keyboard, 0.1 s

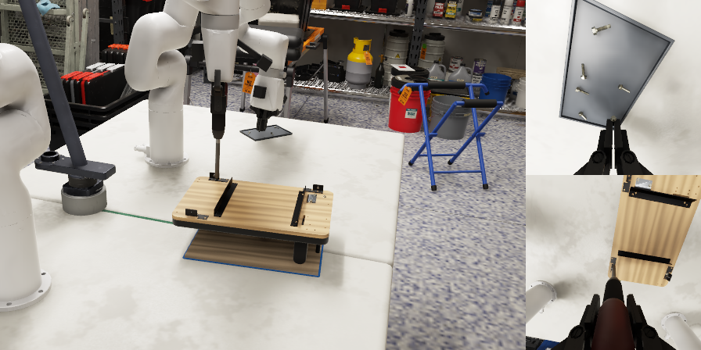R -75 327 1121, 1 100 1, 0 1 -100, 34. L 27 560 1677, -12 98 -17, 81 0 -58, 2. Camera 610, 2 40 91, 100 -5 0

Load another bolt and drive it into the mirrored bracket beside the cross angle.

R> x34 L> x2
